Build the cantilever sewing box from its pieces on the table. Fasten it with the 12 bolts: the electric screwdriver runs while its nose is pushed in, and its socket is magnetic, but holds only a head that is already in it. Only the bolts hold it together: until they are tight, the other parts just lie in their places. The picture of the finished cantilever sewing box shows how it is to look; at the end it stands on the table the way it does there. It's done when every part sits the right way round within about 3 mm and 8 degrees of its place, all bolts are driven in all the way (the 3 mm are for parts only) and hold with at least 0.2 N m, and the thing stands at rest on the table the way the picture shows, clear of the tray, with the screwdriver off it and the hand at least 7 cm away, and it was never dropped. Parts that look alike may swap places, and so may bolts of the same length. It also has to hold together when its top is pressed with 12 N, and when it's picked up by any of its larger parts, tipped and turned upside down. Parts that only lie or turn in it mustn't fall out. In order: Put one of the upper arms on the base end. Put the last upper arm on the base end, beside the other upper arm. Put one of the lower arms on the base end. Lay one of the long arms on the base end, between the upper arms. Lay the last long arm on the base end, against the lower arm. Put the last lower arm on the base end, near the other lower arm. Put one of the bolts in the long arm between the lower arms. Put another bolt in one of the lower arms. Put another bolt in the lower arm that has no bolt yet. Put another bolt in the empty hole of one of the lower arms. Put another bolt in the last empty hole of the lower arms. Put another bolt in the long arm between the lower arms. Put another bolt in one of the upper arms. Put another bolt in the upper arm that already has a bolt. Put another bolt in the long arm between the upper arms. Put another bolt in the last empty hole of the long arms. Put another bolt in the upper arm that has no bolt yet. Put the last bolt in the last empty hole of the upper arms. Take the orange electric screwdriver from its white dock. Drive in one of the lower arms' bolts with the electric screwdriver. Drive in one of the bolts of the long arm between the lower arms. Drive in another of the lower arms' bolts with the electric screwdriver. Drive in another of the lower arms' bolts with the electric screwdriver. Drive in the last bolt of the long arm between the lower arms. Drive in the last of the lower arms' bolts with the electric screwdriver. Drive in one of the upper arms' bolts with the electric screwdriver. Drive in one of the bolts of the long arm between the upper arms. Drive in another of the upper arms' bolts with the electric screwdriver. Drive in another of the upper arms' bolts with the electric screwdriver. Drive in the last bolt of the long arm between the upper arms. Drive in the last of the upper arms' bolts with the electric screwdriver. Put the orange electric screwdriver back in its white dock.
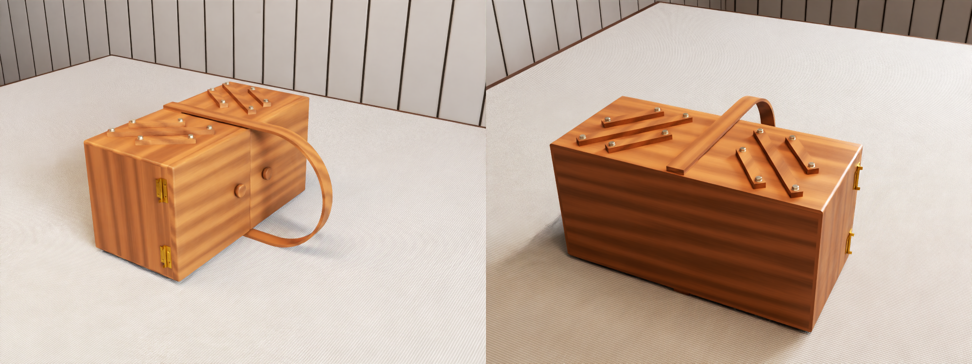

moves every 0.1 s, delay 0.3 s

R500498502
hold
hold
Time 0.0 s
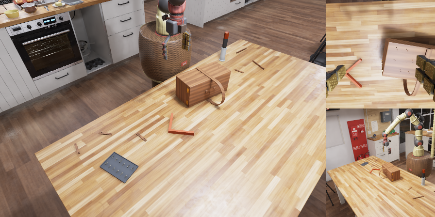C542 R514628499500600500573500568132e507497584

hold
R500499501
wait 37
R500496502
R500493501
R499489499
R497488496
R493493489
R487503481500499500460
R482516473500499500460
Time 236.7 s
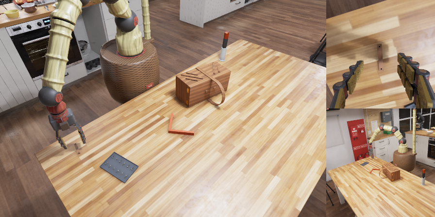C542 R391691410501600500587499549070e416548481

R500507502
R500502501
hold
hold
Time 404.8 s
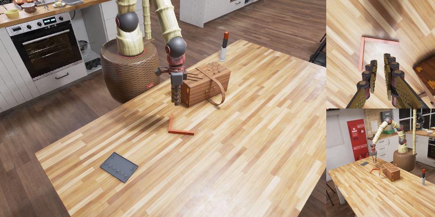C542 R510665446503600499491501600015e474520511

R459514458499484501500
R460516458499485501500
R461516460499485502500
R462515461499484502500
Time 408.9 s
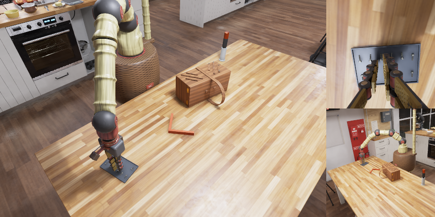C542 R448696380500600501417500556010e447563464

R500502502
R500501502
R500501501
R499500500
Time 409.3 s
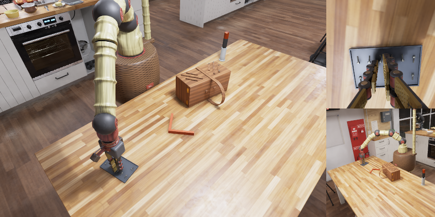C542 R448699380500600501417500556011e447565464

R499501501
R500498501
hold
hold
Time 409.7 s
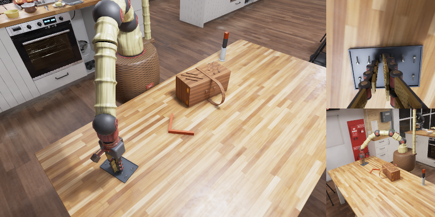C542 R448699380500600501417500556010e447565463

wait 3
R499498501500500500495
R499498501500500500495
R500498501500500500490
hold
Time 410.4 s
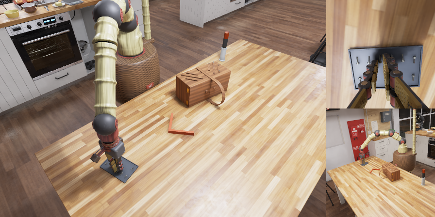C542 R448699380500600501417500556010e447565463

R500495501
R500498501
hold
hold
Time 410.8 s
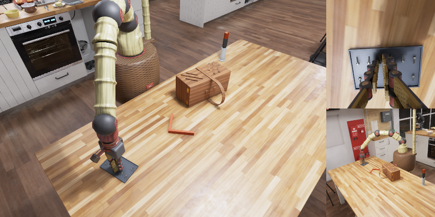C542 R448699380500600501417500556007e447565463

hold
hold
hold
hold
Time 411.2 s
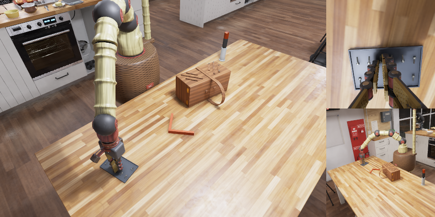C542 R448699380500600501417500556006e447565463

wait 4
R500497502
R500495502
R500491502
R502487504500503500500
R505485508500507500500
R511485516500515500500
R518485524500523500500
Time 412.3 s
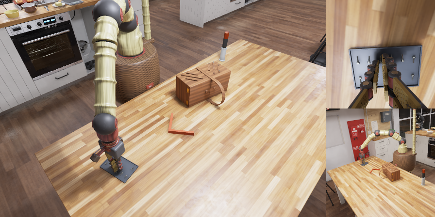C542 R448698380500600501417500556006e447564464

R526488532500531500500
R530491537501536500500
R532494539501539500500
R531496540501541500500
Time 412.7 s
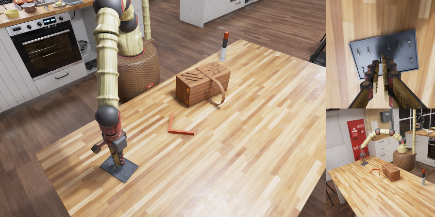C542 R453692387501600500433500574006e450554470

R531497541501541500500
R530497540500541500500
R530497539500540499500
R531496539500540499500
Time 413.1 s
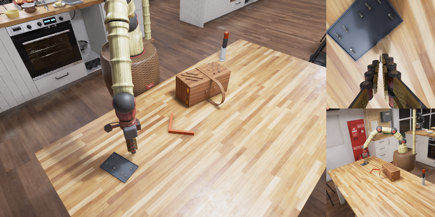C542 R464691400500600500475500597006e456548475

R532496540501541499500
R533496540501541500500
R533497540501541500500
R533496539500541500500
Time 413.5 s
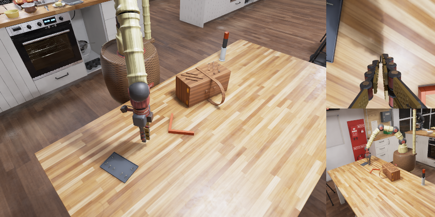C542 R476690416500600499531500595006e462541483

R533496538500541499500
R532496538501540499500
R529498538501540499500
R527501538501538499500
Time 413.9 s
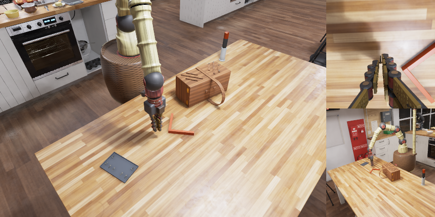C542 R489689432499600499578501563006e470536491

R524504533500533499500
R521506525500526499500
R514509516501517500500
R507511510501510500500
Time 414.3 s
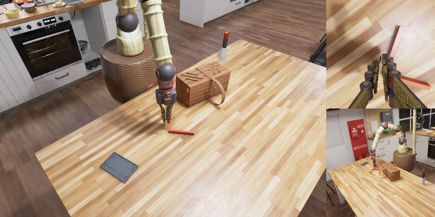C542 R501689447499600500599501512006e477532499

R502509504
R499506501
R499502500
hold
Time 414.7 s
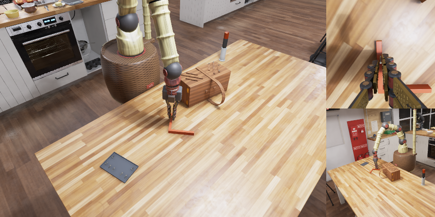C542 R508693455499600500599501485006e481534501

hold
hold
hold
hold
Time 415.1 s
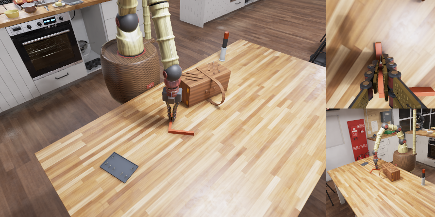C542 R508695455499600500599501484006e482535500

hold
R499499500499500499514
R499499500499500499504
R499499501501500500500
R499498502503500500500
R499498502506500499500
R499498502511499498500
